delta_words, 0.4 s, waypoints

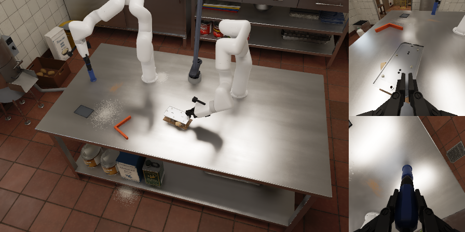R -671 1200 1588, 0 100 0, -54 0 84, 32. L 40 1316 1161, -87 47 16, 18 0 98, 6. Camera 2156, -3 76 65, 100 4 0

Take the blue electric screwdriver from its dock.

R left 1 up 41 tipaway 0 close 31 L down 1 away 1 tipaway 0 open 2
